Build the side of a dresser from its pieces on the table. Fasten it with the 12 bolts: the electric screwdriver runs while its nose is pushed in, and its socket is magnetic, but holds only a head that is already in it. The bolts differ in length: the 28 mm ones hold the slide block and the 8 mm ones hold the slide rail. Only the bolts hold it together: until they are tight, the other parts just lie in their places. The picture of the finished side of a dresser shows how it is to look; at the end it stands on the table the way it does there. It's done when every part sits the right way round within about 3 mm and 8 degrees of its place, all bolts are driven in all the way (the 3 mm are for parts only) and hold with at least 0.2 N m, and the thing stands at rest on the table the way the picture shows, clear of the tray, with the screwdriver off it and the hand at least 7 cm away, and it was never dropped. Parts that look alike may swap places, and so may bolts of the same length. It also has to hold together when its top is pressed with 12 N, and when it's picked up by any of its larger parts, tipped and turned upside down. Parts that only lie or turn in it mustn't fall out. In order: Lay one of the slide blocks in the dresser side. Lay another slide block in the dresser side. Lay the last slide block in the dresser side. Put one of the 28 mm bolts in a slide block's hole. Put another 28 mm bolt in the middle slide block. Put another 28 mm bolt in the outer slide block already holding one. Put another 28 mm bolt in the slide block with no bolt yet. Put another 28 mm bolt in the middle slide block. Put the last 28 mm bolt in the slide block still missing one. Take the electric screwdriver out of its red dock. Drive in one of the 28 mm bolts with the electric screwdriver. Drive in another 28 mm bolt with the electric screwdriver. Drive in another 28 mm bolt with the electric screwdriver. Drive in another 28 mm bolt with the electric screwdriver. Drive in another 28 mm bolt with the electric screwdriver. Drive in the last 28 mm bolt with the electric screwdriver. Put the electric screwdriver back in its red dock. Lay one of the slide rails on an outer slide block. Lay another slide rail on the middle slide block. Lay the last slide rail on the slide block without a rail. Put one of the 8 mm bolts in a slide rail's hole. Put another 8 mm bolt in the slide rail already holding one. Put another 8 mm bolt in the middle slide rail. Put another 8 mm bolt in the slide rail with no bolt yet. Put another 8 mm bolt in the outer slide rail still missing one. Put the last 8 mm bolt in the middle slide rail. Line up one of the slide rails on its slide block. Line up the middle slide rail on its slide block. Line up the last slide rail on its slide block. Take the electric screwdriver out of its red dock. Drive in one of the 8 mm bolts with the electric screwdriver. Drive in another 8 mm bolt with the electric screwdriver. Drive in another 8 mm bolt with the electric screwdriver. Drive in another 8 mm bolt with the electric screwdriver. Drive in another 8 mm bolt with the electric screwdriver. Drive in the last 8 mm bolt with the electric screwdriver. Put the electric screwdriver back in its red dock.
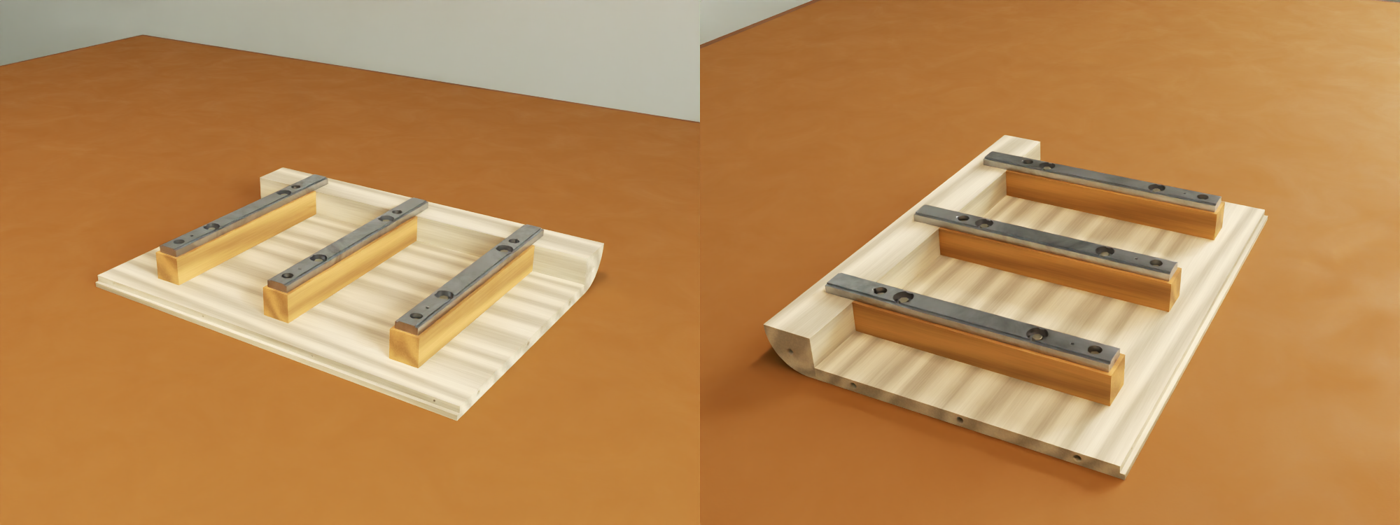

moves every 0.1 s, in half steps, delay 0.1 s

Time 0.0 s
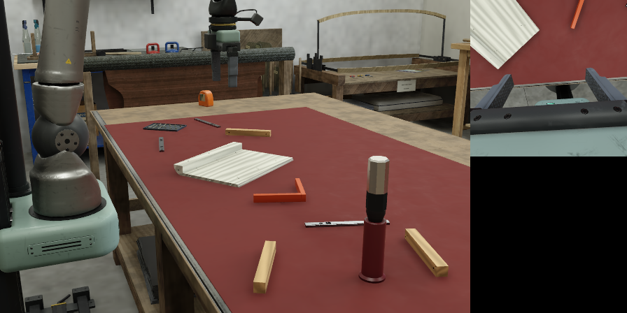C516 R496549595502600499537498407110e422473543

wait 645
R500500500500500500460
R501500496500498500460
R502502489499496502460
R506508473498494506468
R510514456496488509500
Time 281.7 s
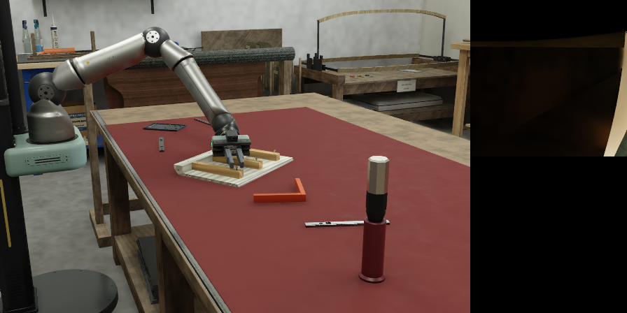C516 R501612620518530407598504520018e436531709

R500492500
hold
hold
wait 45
R499500502
R499498502
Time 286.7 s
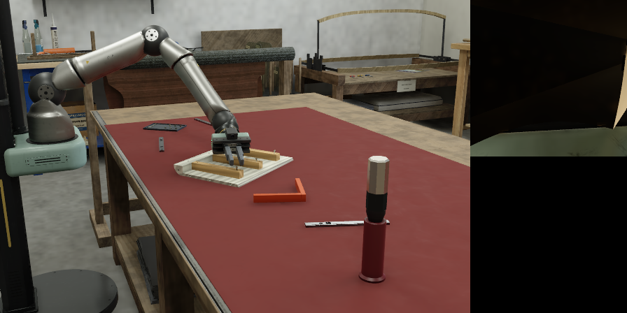C516 R501611620518530407598504520018e436530709

R497492508
R489488519501502498500
R480486537503504499500
R471484558506506502500
R465486575506506502494
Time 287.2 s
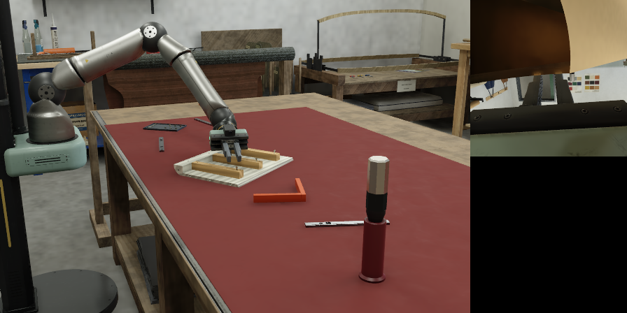C516 R497608627517532407598503519018e432524712

R460486586507508500500
R458490592509510501500
R457494594509510501500
R457498594509508501500
R454500594509508501500
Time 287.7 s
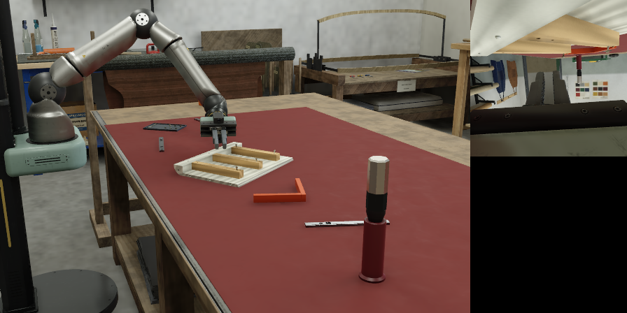C516 R486605651510539408599502512012e423514722

R456498595509510501500
R457498594507510500500
R457500594507510500500
R456500595509510501500
R456500595509510501500
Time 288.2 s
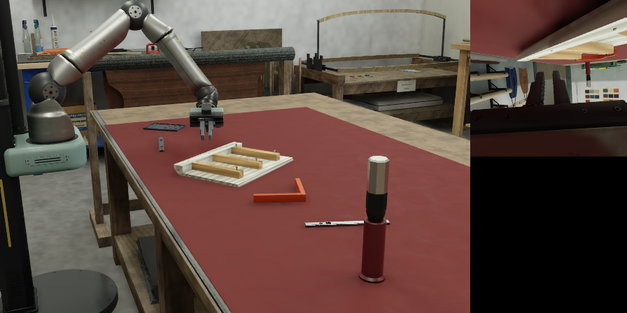C516 R474605677503546411600502504012e415509729

R456502595509508501500
R457504594510508499500
R454504594508510498500
R454504594507510500500
R454504594507510500500
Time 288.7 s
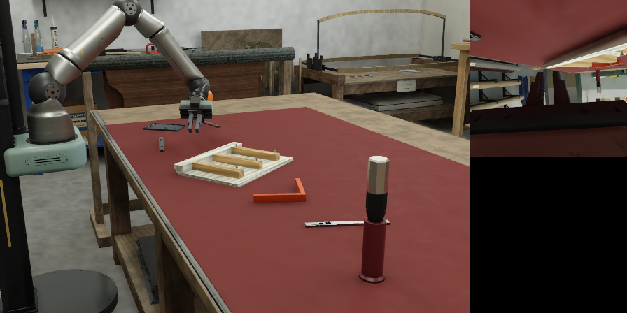C516 R462605704496553415600501496012e409507736

R456504595510510499500
R456504595510508499500
R457504594508508498500
R455504593508508498500
R455506593508510498500
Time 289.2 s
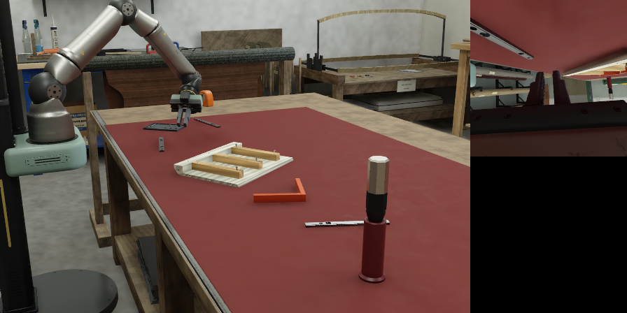C516 R450606730491560420599501489012e403507743

R455506593507510500500
R457506594507508500500
R457506594508508498500
R455508593508508498500
R455510593508508498500
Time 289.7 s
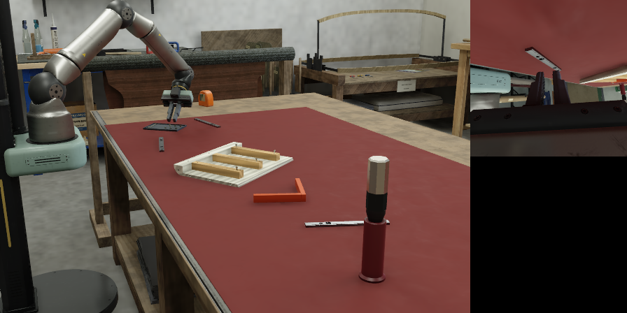C516 R438608756485566426598500481012e399511751

R454510594509510497500
R456512595509510497500
R457514594508508498500
R455516593508508498500
R457516587508508498500
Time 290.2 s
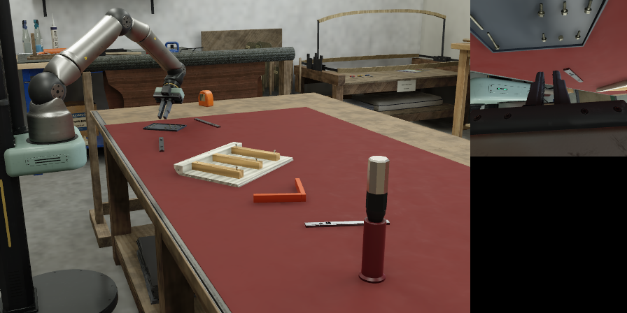C516 R425611783481571433596500473012e396519760

R461520580507506497500
R468524565506506499500
R480522544506504499500
R491516525503502499500
R494510513
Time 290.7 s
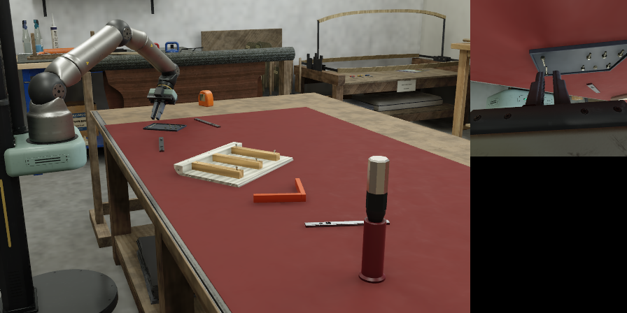C516 R417616800479575438595500468012e394528767

R498508503
hold
hold
hold
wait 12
R500500500500502500500
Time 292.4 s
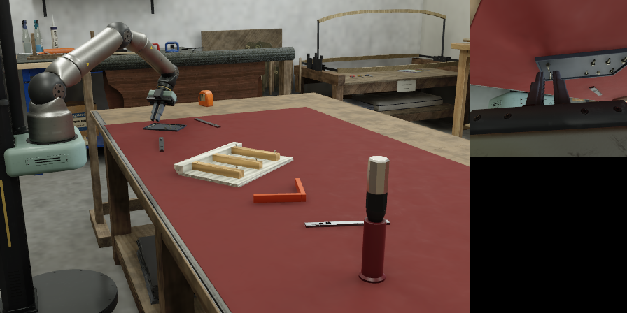C516 R417617801479575438595500468012e394529767

R500504500500504500500
R503508499500506500500
R503510499500506500500
R502508501500506500500
R500506500500506500500
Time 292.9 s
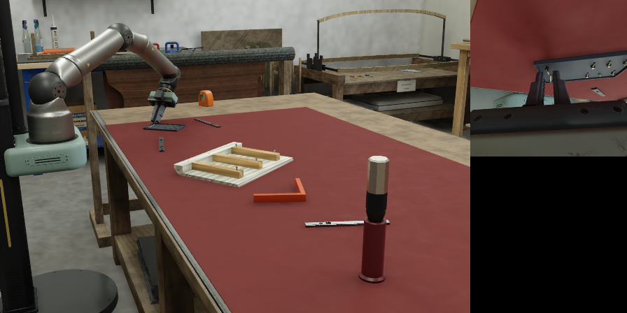C516 R417619801476575439593500463012e395531767

R501504498500506500500
R501502498500508500500
R503500499500510500500
R504500498500510500500
R501502498500510500500
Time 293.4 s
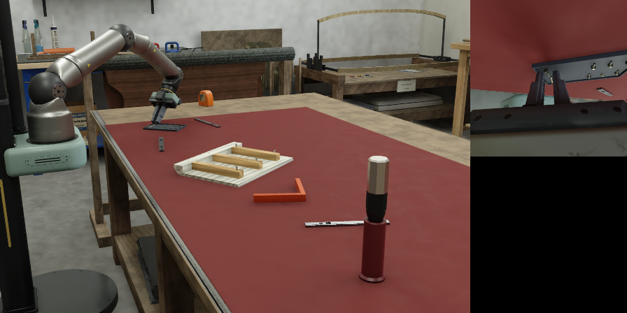C516 R418620801471575441590500456012e397531767

R500504500
R500504500
R500504500500502500500
hold
R500502500
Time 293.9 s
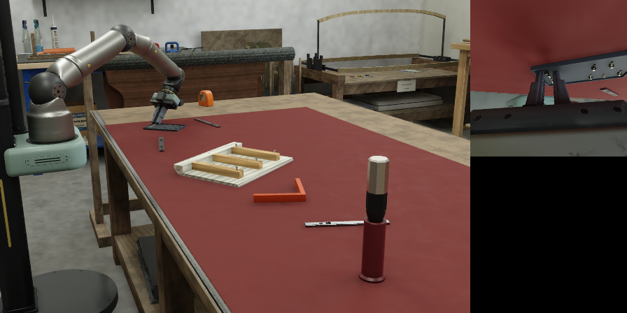C516 R418621801469575442588500453012e397532767

hold
hold
hold
hold
R500500500500500500488
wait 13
R500498500
R500496500
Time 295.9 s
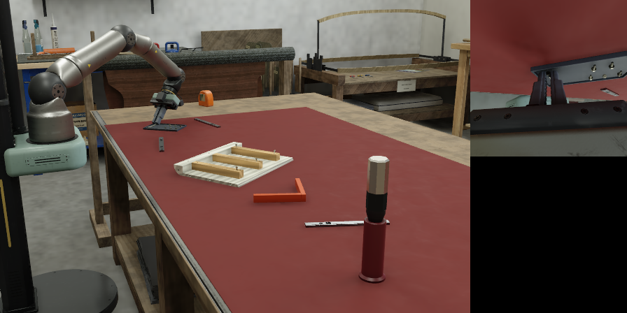C516 R418621801469575442588500453006e397532766

R502490497
R504484493501498498500
R509476482505498496500
R515472467511500495500
R527472448514500493500
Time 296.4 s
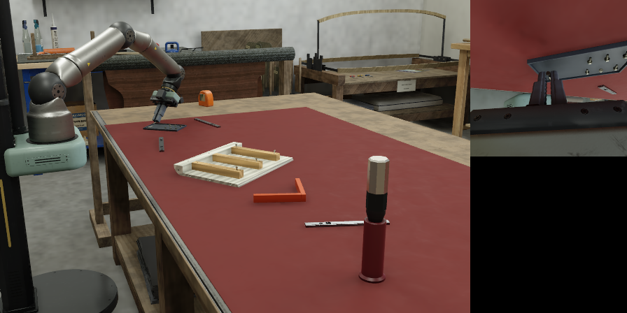C516 R419616798471577444589499454006e397523762

R535474432518498491500
R540476421522496488500
R542478415525496488500e487416429
R542482415524496489500
R543484413522498488500
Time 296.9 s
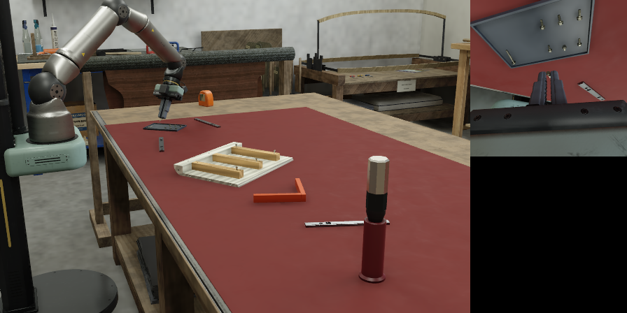C516 R430610778480589460590500456006e395501744

R543486413523498487500
R543488413525496488500
R543490413525496488500
R544490412524498489500
R543490413524498489500
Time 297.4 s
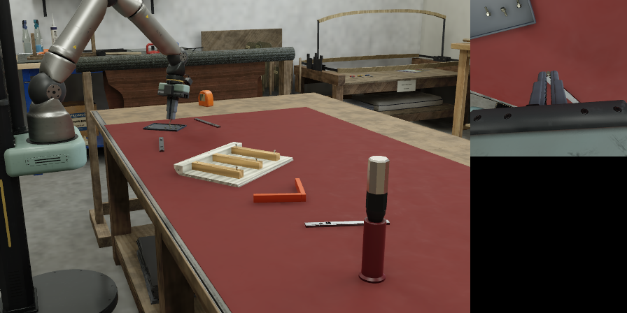C516 R441606754492598481591500458006e393488723

R543492413525498488500
R541492412525498488500
R543492411524496489500
R543494411524496489500
R541494412526498491500
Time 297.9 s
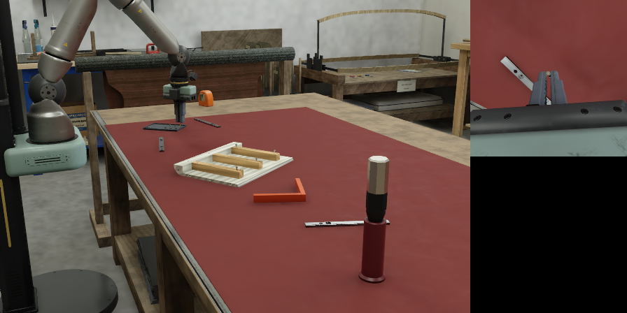C516 R453604730503600505592500461006e392482704

R543494413527498489500
R544496412527498489500
R544498412524498489500
R544498412524496489500
R543500413526496491500
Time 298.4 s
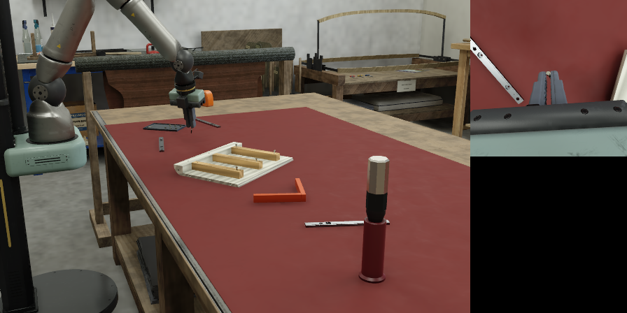C516 R465602706512595528593500462006e396484684

R543500413527498489500
R543500413527498489500
R544500412526498491500
R546504413526498491500e529548423
R542508415526498491500
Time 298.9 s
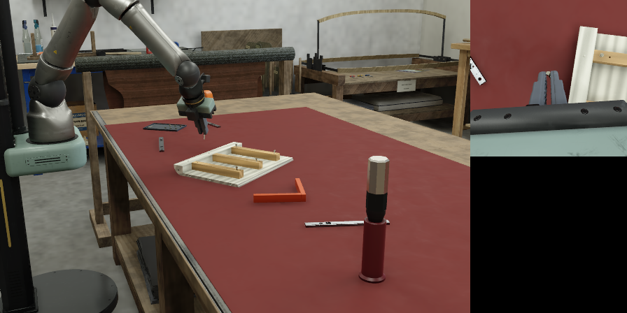C516 R477602682519584551593500465006e403494662

R537512423523498491500
R533516433519498493500
R524518453513498494500
R514518471509500497500
R506514487
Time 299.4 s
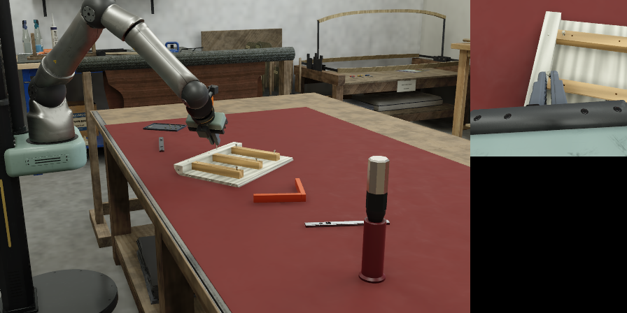C516 R485605664523572566594500467006e408507647

R503510495
hold
hold
hold
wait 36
R500502500502500504500
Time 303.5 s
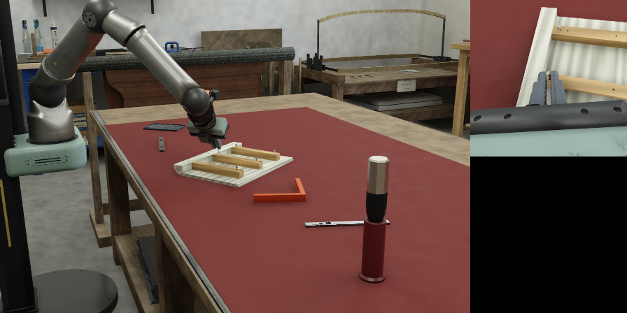C516 R486607663524571566594500466006e409508646

R498504499502500508500
R498506499501500510500
R499506502
R502508501
R500510500
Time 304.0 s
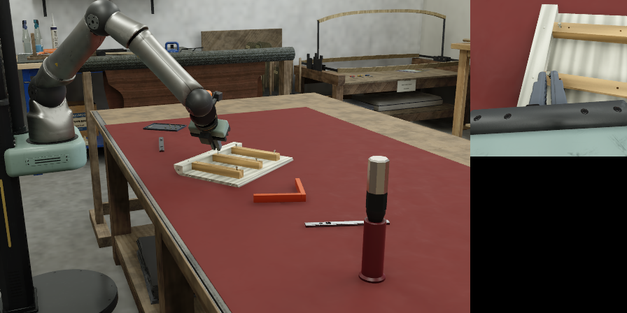C516 R486609663520572567594506466006e411510646

R500510500
R500510500
R500510500
R500508500
hold
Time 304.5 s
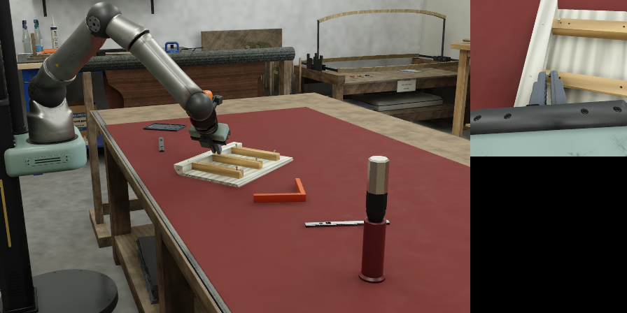C516 R486611663520572567594506466006e411511646

hold
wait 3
R500500500500500500514
R500500500500500500506
hold
hold
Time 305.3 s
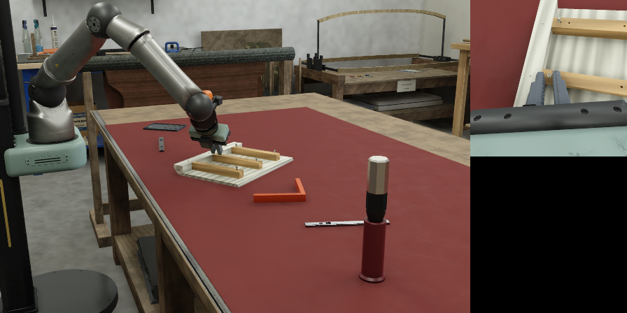C516 R486611663520572567594506466012e411511646

R500500500500500500506
R500496500
R500492500
R500490500
R500490500
